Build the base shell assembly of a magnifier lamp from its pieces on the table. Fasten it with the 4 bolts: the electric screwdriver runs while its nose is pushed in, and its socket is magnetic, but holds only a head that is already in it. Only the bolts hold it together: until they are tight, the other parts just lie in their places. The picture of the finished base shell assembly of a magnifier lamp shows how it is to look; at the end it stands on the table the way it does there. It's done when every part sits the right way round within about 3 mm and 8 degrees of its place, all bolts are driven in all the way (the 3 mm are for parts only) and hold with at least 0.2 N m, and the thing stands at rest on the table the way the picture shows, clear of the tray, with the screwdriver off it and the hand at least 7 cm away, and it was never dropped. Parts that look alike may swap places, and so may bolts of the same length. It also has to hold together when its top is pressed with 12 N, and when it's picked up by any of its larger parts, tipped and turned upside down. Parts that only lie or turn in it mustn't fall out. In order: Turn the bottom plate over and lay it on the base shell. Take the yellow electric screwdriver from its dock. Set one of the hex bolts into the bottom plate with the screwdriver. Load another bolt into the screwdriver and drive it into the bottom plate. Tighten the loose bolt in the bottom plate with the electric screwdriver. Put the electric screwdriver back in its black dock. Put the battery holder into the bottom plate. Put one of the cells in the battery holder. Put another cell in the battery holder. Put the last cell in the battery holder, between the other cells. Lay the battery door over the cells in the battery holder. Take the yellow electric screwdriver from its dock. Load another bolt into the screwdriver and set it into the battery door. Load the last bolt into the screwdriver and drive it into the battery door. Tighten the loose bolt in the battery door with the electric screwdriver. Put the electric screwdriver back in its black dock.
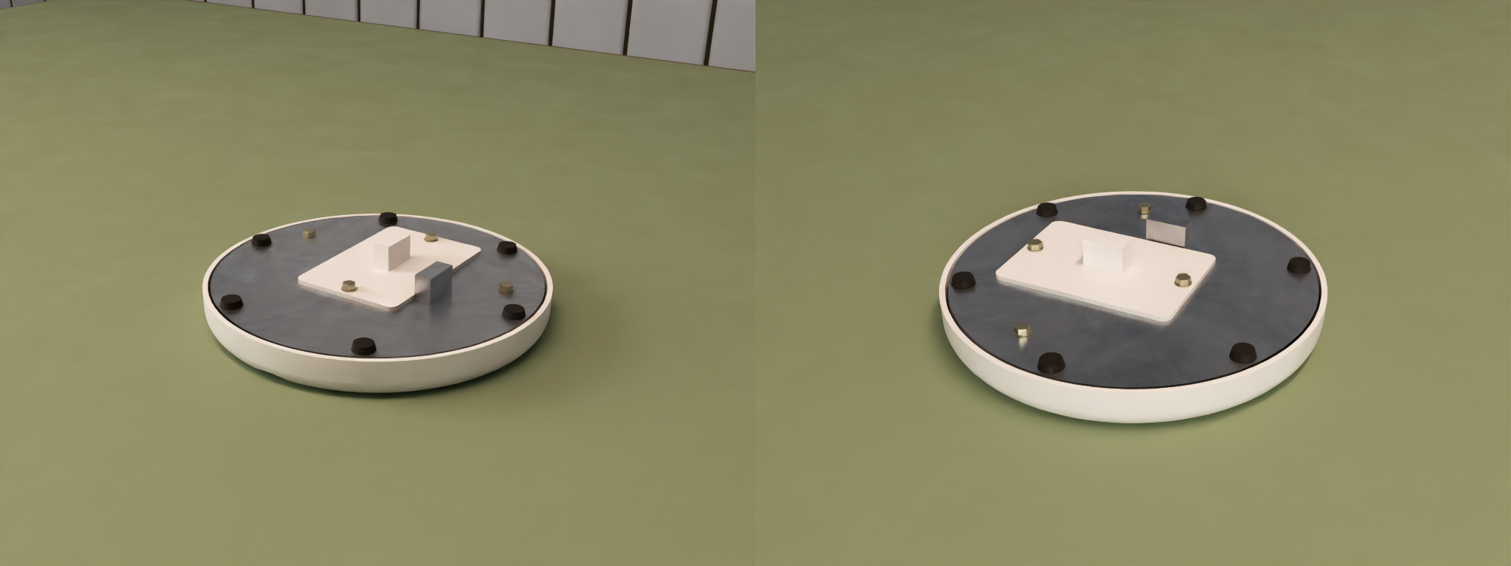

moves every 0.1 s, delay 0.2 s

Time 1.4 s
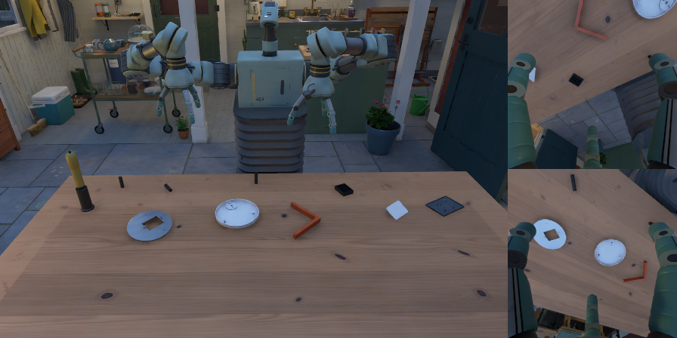C531 R437608527500600500600500500142t500418647i571541647m429541647e389577571 L547610507500600500400500500142t500582647i571459647m429459647e603563548

R501499501 L501499501
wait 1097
B500498500
B500491500
B500481500
B500471501
B499461501
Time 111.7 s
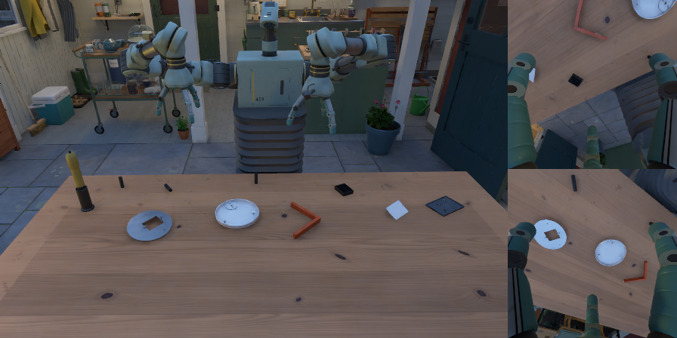C531 R436608527500600500600500500142t500418647i571541647m429541647e388577571 L546610507500600500400500500142t500582647i571459647m429459647e602563548

B499452501
B499445500
B500440501
B499435501
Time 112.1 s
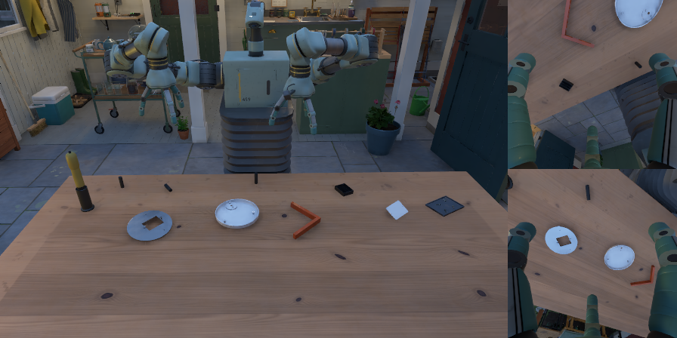C531 R420608527500600500600500500142t500418647i571541647m429541647e374577571 L529610507500600500400500499142t500582647i571459647m429459647e588563548

B499432501
B499431501
B500432501
B499433501
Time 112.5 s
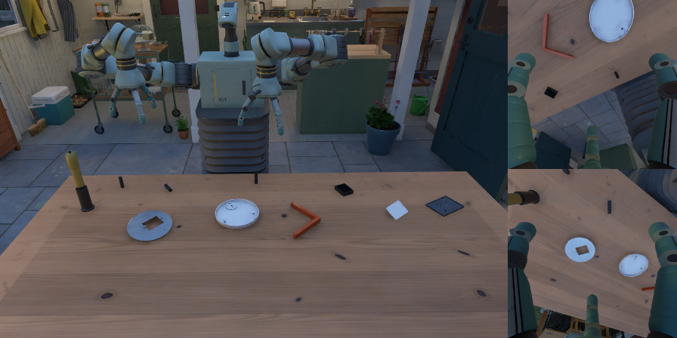C531 R394608527500600500600500501142t500418647i571541647m429541647e349577571 L503610508500600500400500499142t500582647i571459647m429459647e563563549

R502498501 B499437500
B499443501
B500451501
B500458501
